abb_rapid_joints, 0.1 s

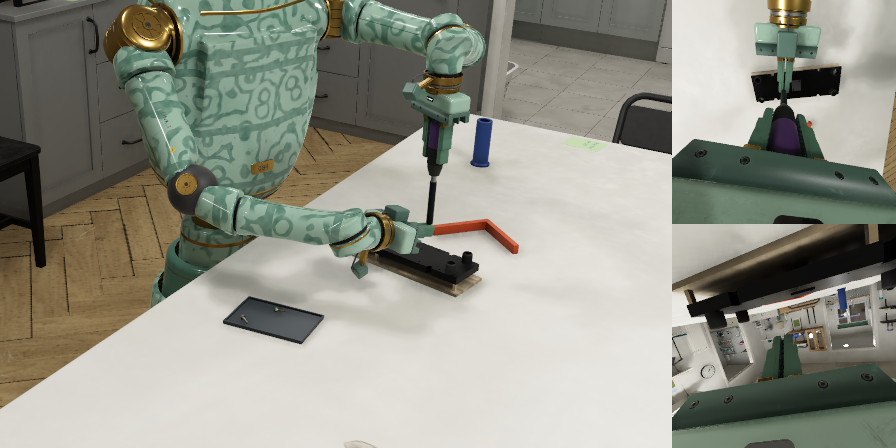R joints 52 10 -49 63 127 -65 116, 546 83 95, 0 97 -25, -100 0 1, 3. L joints 94 19 -71 82 132 -135 11, 546 91 246, 0 0 -100, -99 17 0, 31. Torso joints 281. Base. Camera 1615 -1150 851, -66 62 -42, 67 74 5
T_ROB_R: MoveAbsJ [51.5,9.5,-48.8,62.6,126.9,-64.7,115.7], vmax, fine, tool0;
T_ROB_R: g_MoveTo 2.8;
T_ROB_L: MoveAbsJ [93.8,19.3,-70.6,82.1,132.1,-135.1,11.1], vmax, fine, tool0;
T_ROB_L: g_MoveTo 30.7;
Set_torso [280.6];
Set_base [0.0,0.0,0.0];

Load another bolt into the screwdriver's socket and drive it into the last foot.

T_ROB_R: MoveAbsJ [51.5,9.5,-48.9,62.7,126.9,-64.6,115.8], vmax, fine, tool0;
T_ROB_R: g_MoveTo 19.8;
T_ROB_L: MoveAbsJ [93.9,19.4,-70.6,82.1,132.2,-135.1,11.1], vmax, fine, tool0;
T_ROB_L: g_MoveTo 0.3;
